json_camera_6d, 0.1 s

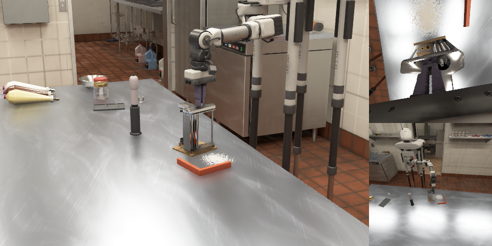R 55 -73 1778, 0 95 31, -76 20 -61, 7. Base. Camera 648, -1 -95 -30
{"arm": {"position": [0.055, -0.073, 1.778], "rotation": [0.646, 0.237, -0.726, -0.763, 0.199, -0.615], "gripper": 0.007}, "base": [0.000, 0.000, 0.000]}

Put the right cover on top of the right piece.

{"arm": {"position": [0.055, -0.069, 1.779], "rotation": [0.646, 0.237, -0.726, -0.763, 0.199, -0.615], "gripper": 0.000}, "base": [0.000, 0.000, 0.000]}
